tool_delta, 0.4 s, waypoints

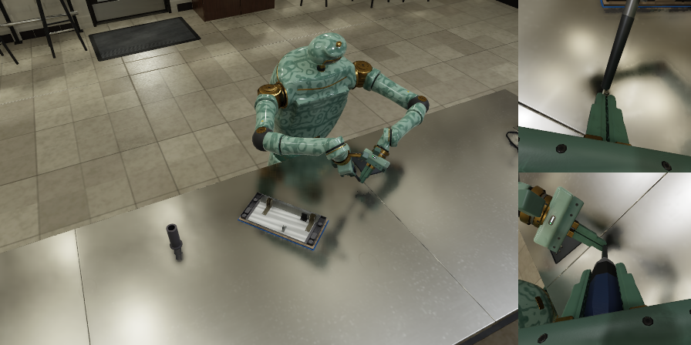R 337 1021 1098, 45 82 35, 2 38 -92, 30. L 407 1136 1159, -53 73 -43, -64 -1 77, 1. Base. Camera 1192, -2 68 73, 100 2 0

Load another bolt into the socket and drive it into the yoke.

R504499493501499500470 L503500499501501500499 B500500500
